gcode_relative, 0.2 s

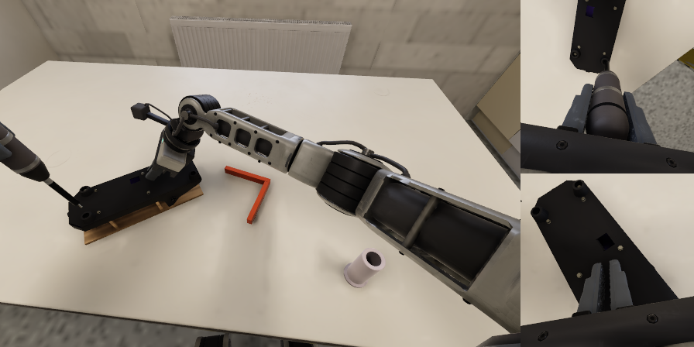R 479 206 87, 0 68 -74, 100 1 0, 8. L 384 327 278, 0 -6 -100, -91 -42 2, 35. Base. Head -6 50. Camera 117 -8 486, 64 -7 -77, -10 -99 0

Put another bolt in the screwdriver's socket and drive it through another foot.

T1 G91 G1 X0.1 Y0.1 Z-0.4 A0.0 B0.0 C0.0 S9.1
T2 G91 G1 X-0.9 Y0.5 Z-13.6 A1.9 B0.0 C0.0 S25.1
